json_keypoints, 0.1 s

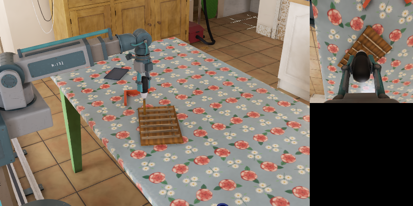R 577 -106 165, -1 -1 -100, 97 26 -1, 36. Base. Camera -124 -1386 914, 44 75 -50, 86 -52 -2
{"arm": {"points": [577.9, -104.7, 284.9, 550.2, -113.1, 165.2, 604.2, -98.5, 164.7]}, "base": [0.0, 0.0, 0.000]}

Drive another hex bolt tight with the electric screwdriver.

{"arm": {"points": [593.8, -88.5, 282.8, 566.8, -101.7, 164.9, 605.6, -91.3, 161.8]}}
